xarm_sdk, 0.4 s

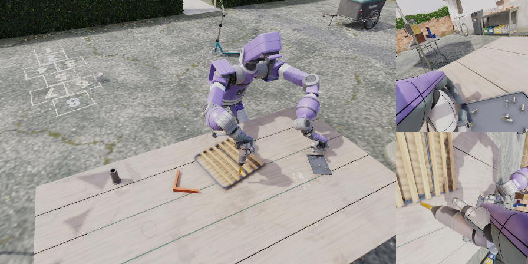R 686 -366 221, 77 3 -64, -36 84 -40, 0, tips 70 93 79, 21 43 89, 5 40 76, -13 44 50. L 676 150 31, 31 -1 -95, -26 -96 -7, 4, tips 18 -33 106, 18 -61 107, 6 -44 74, -10 -40 66. Base. Camera 1320 -912 1063, -70 31 -64, 42 91 -1
right.set_servo_cartesian([685.8, -365.7, 220.6, -148.2, 41.0, -134.6])
right.set_gripper_position(0)
right.move_thumb(69.9, 93.2, 79.0)
right.move_index(21.2, 42.8, 89.2)
right.move_middle(4.8, 40.0, 76.1)
right.move_ring(-13.1, 43.5, 50.1)
left.set_servo_cartesian([676.5, 149.8, 30.7, -175.5, -17.7, -16.4])
left.set_gripper_position(36)
left.move_thumb(17.8, -33.2, 106.1)
left.move_index(18.2, -60.9, 107.5)
left.move_middle(6.3, -43.6, 74.0)
left.move_ring(-9.7, -40.3, 65.8)
base.move(0.0, 0.0, 0.0)

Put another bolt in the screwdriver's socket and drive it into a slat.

right.set_servo_cartesian([684.9, -365.6, 221.8, -148.5, 40.6, -134.8])
right.move_thumb(64.6, 95.4, 80.7)
right.move_index(21.2, 40.2, 82.5)
right.move_middle(5.0, 41.1, 69.3)
right.move_ring(-12.3, 45.6, 47.3)
left.set_servo_cartesian([675.8, 154.5, 31.0, -174.8, -18.1, -17.1])
left.move_thumb(17.8, -33.5, 106.7)
left.move_index(18.2, -60.7, 107.4)
left.move_middle(6.3, -43.7, 73.8)
left.move_ring(-9.8, -40.3, 65.9)
